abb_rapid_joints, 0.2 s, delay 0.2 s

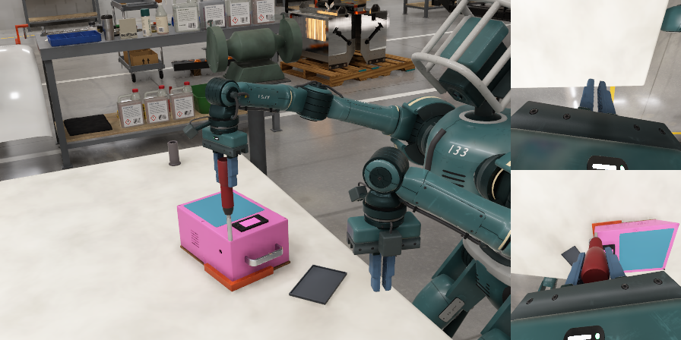R joints 108 11 -89 42 -81 104 2, 603 -129 295, 3 2 -100, 50 -87 0, 34. L joints 103 65 -79 102 -79 111 -56, 420 341 267, 0 -1 -100, -100 9 0, 9. Torso joints 308. Base. Camera 792 1140 833, -19 -91 -38, -97 22 -5
T_ROB_R: MoveAbsJ [107.9,10.9,-89.2,41.7,-81.4,103.7,1.9], vmax, fine, tool0;
T_ROB_R: g_MoveTo 34.0;
T_ROB_L: MoveAbsJ [103.2,65.2,-78.5,101.8,-78.9,111.2,-56.1], vmax, fine, tool0;
T_ROB_L: g_MoveTo 8.6;
Set_torso [307.8];
Set_base [0.0,0.0,0.0];

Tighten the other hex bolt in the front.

T_ROB_R: MoveAbsJ [107.6,10.8,-89.2,41.3,-81.3,103.7,1.7], vmax, fine, tool0;
T_ROB_R: g_MoveTo 0.3;
T_ROB_L: MoveAbsJ [103.2,65.2,-78.6,101.7,-79.0,111.3,-56.1], vmax, fine, tool0;
T_ROB_L: g_MoveTo 9.3;
Set_base [0.0,-0.2,0.0];
